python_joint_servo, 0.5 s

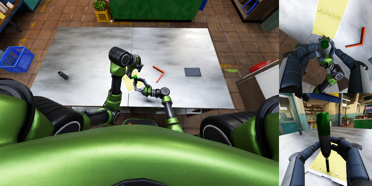R joints -11 -13 96 92 -80 -8, 449 50 887, 64 77 1, 77 -64 0, 23, tips 0 -21 145, 12 20 146, -12 19 147. L joints -19 9 134 19 -103 161, 452 54 1003, 5 -2 -100, 66 -75 5, 49, tips 0 34 145, 12 -33 146, -12 -33 147. Torso joints 597. Base. Camera 88 3 1577, 36 2 -93, 6 -100 0
right.servo_j([-0.190, -0.231, 1.679, 1.599, -1.394, -0.134])
right.gripper.move(0.023)
right.move_thumb(0.000, -0.021, 0.145)
right.move_index(0.012, 0.020, 0.146)
right.move_middle(-0.012, 0.019, 0.147)
left.servo_j([-0.337, 0.150, 2.339, 0.326, -1.791, 2.811])
left.gripper.move(0.049)
left.move_thumb(0.000, 0.034, 0.145)
left.move_index(0.012, -0.033, 0.146)
left.move_middle(-0.012, -0.033, 0.147)
torso.move(0.597)
base.move(0.000, 0.000, 0.000)

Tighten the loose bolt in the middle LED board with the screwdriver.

right.servo_j([-0.189, -0.234, 1.681, 1.597, -1.395, -0.132])
right.gripper.move(0.008)
right.move_thumb(0.000, 0.001, 0.137)
right.move_index(0.012, 0.002, 0.139)
right.move_middle(-0.012, 0.001, 0.140)
left.servo_j([-0.346, 0.078, 2.237, 0.270, -1.654, 2.826])
left.gripper.move(0.050)
left.move_index(0.012, -0.033, 0.147)
left.move_middle(-0.012, -0.032, 0.147)
